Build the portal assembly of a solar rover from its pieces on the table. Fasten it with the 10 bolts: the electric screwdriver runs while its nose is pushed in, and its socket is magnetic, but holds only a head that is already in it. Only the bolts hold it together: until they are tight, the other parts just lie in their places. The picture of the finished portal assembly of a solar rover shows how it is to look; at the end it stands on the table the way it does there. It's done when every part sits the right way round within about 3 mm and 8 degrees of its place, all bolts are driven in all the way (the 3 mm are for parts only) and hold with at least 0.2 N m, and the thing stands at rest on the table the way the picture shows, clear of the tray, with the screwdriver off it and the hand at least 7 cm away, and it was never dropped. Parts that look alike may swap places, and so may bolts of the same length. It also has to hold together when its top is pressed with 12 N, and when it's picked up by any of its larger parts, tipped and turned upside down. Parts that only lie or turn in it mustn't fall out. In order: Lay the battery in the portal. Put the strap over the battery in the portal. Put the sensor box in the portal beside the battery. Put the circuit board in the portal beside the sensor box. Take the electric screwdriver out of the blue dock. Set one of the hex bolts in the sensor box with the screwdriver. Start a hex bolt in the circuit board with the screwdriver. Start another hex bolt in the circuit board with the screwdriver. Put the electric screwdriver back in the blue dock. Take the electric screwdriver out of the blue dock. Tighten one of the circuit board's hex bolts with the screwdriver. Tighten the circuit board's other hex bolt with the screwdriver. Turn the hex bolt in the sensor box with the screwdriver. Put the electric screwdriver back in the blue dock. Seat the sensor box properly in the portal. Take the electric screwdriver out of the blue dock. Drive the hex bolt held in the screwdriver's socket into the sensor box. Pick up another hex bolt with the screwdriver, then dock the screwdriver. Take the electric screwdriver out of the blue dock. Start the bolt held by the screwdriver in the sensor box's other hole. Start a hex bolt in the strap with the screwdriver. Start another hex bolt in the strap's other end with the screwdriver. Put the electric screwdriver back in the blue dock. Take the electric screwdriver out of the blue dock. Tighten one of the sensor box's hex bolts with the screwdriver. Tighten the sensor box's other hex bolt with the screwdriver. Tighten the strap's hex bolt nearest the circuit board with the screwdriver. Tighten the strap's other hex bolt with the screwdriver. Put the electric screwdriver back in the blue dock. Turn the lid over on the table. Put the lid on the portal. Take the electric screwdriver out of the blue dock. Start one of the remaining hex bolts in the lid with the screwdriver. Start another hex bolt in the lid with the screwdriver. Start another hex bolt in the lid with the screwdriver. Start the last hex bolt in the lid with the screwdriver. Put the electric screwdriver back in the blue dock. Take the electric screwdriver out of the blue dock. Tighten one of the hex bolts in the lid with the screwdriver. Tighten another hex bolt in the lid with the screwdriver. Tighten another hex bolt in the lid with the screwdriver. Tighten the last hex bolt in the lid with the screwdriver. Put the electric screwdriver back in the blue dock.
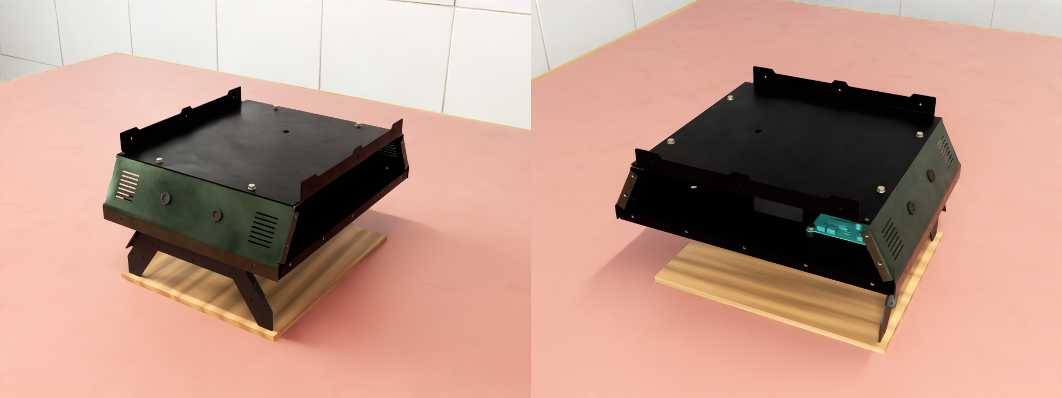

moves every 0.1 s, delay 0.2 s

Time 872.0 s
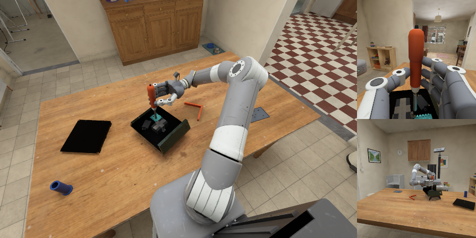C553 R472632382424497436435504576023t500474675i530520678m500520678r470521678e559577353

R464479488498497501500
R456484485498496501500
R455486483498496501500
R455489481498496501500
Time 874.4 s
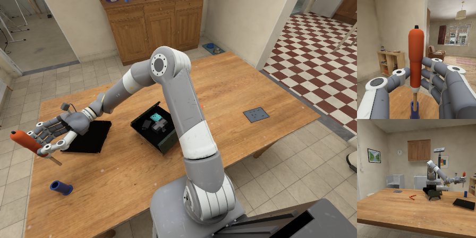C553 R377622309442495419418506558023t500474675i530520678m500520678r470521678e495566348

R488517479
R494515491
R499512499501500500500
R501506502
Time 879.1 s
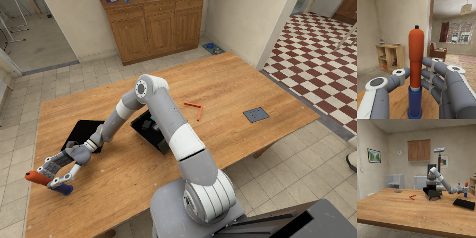C553 R369661294443496418418504557024t500474676i530520678m500521678r470522678e478593354

Rt500497500i500504500m500504500r500504500
Rt500489500i500513500m500512500r500511500
Rt500487500i500516500m500516500r500514500
Rt500490500r500512500
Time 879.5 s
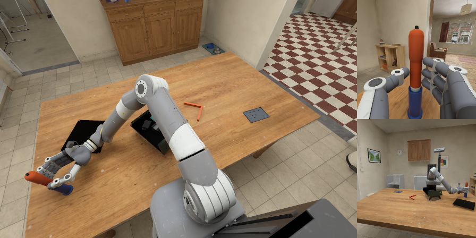C553 R369661294443496418418504557032t500470676i530524678m500525678r470526678e477593354

hold
hold
hold
hold
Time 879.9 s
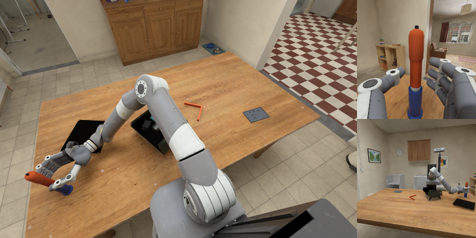C553 R369661294443496418418504557058t500459676i530539678m500540678r470539678e477593354

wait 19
R500495500
R500488500
R500479500
R499470499
R499462499e507470490
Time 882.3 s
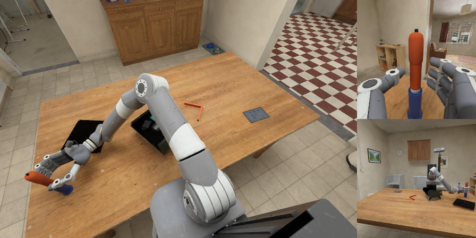C553 R369659294443496418418504557058t500459676i530539678m500540678r470539678e478592353

R500458500
R501457500
R502457501
R503460500
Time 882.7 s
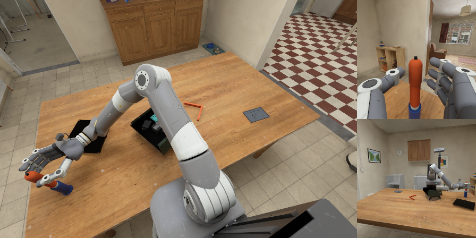C553 R368643294443496418418504557058t500459676i530539678m500540678r470539678e481579349

R502465499
R501472499
R501481500
R500490500
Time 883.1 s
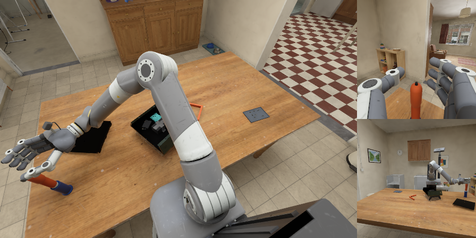C553 R369625294443496418418504557058t500459676i530539678m500540678r470539678e486567344

R500496500
hold
hold
hold
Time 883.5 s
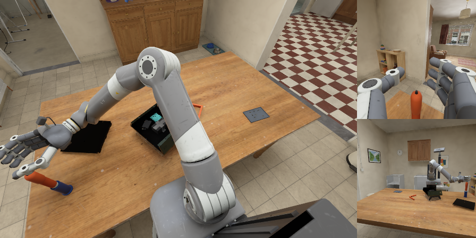C553 R369620294443496418418504557058t500459676i530539678m500540678r470539678e488564343

hold
Rt500493502i500506501m500506501r500510502
R500500500t500477505i500521503m500520503r500533502
Rt500462503i500539502m500538502r500562493
Rt500460499i500540499m500540499r500563484
Rt500468495i500525497m500525497r500542484
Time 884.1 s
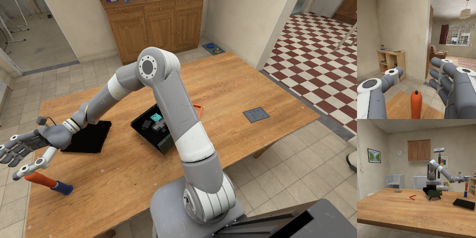C553 R369620294443496418418504557073t500451678i530547680m500547680r470552680e488564343

Rt500483496i500515497m500515497r500521487
Rt500491497i500507498m500507498r500513489
Rr500505496
Rt500498499r500508493
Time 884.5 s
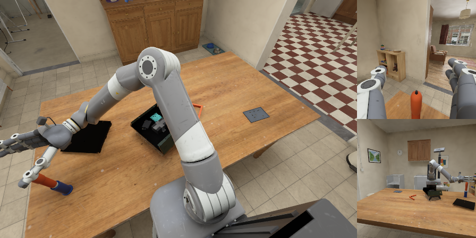C553 R369620294443496418418504557152t500411677i530587679m500587679r470617664e488564343

hold
hold
Rr500504496
Rr500504496
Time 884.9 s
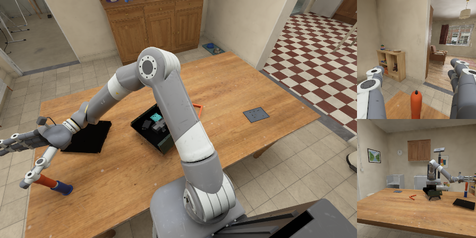C553 R369620294443496418418504557152t500408676i530590678m500590678r470621660e488564343

Rr500504496
Rr500505496
hold
Rr500502498
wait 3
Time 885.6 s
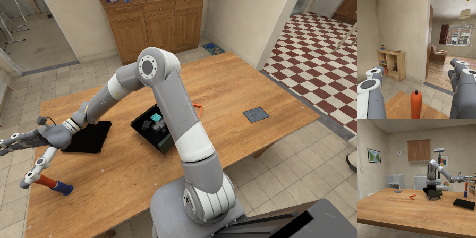C553 R369620294443496418418504557152t500408676i530590678m500590678r470624657e488564343

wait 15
Rt500503500i500497500m500498500
R500500500502500499500t500505500i500495500m500495500
R500500500505500497500t500507500i500493500m500493500
R499500500508500495500t500511500i500489500m500489500
R499500501511500493500t500511500i500489500m500489500
R500500501513500491500t500509500i500489500m500489500
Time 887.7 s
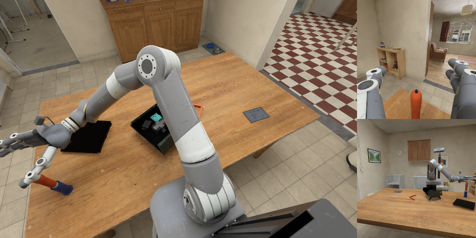C553 R369620294443502418418504557146t500414676i530583678m500583678r470624657e488562341

R500500500515500490500t500507500i500489500m500489500
R499499499516500490500t500506500i500489500m500489500
R499499500516500490500t500506500i500489500m500489500
R499500500515500490500t500507499i500489499m500489499
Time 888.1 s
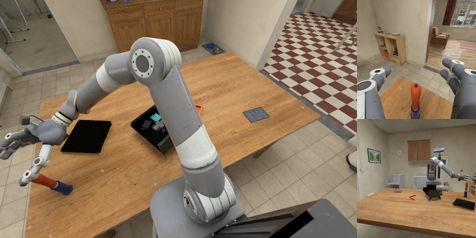C553 R369621294445526421418504558120t500425677i530568678m500568679r470624657e488552331

R499500500515500490500t500508500i500489500m500489500
R499501499516499489500t500509499i500488500m500488500
R499500499516499490500t500509499i500488500m500488500
R499500499516500490500t500510500i500490500m500490500
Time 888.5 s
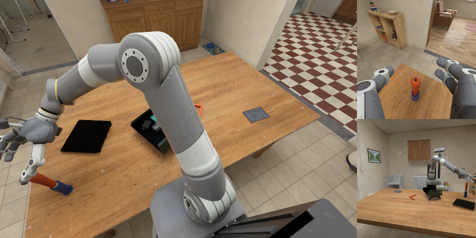C553 R369622295452552429419503558098t500433676i530554678m500555678r470624657e488544319

R500500499516500490500t500510500i500495500m500495500
R499500498516499490500t500510500i500497500m500497500
R499501498515499490500t500510500
R499501498515500490500t500501500i500498500m500498500
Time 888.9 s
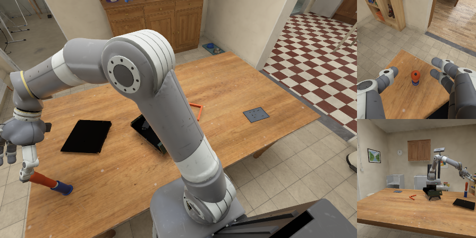C553 R369622295462574444419502558077t500444676i530544678m500544678r470624657e485540308

R500501498516500490500t500508499i500492499m500492499r500496503
R499502498516499490500t500516498i500486498m500485498r500493506
R499502498516499490500t500522496i500484497m500484497r500492506
R499503498516500490500t500500501i500507501m500507501r500504497
